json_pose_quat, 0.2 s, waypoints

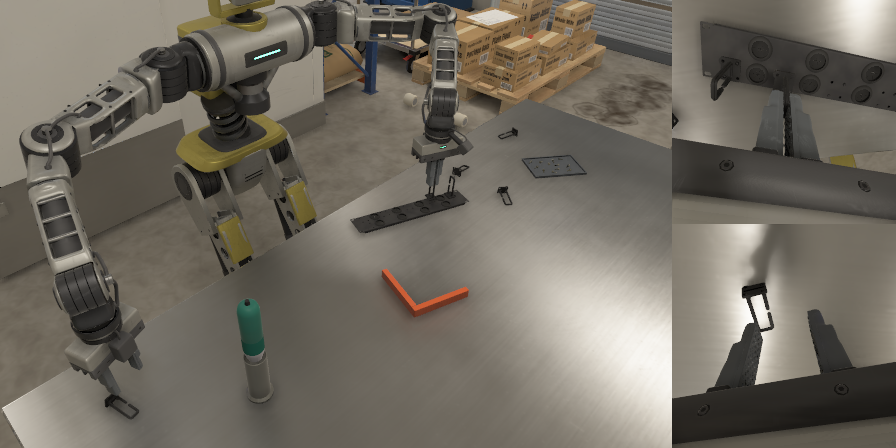R 414 -581 826, 0 5 -100, -33 94 5, 43. L 424 242 832, 0 0 -100, -37 -93 0, 4. Base. Camera 1062 -726 1590, -56 55 -62, 70 71 0
{"right": {"position": [0.414, -0.581, 0.826], "rotation": [0.004, -0.167, 0.986, 0.027], "gripper": 0.043}, "left": {"position": [0.424, 0.242, 0.832], "rotation": [0.001, 0.982, -0.190, -0.001], "gripper": 0.004}, "base": [0.000, 0.000, 0.000]}

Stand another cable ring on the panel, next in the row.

{"right": {"position": [0.416, -0.605, 0.820], "rotation": [0.001, -0.141, 0.990, 0.003]}, "left": {"position": [0.424, 0.242, 0.833], "rotation": [0.002, 0.982, -0.190, -0.001], "gripper": 0.000}}
